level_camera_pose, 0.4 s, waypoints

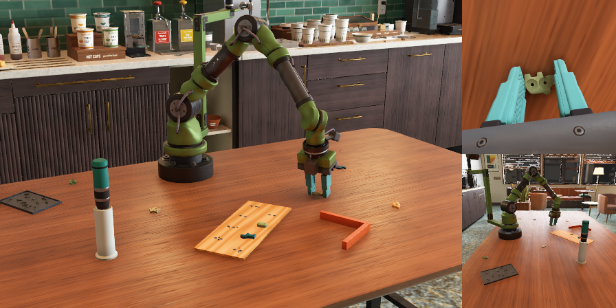R 242 589 1536, 13 97 20, 84 0 -54, 34. Camera 605, 0 30 95, 100 0 0
R560647634513597520584500446034

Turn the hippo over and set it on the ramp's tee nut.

R561648634501600502584500446032
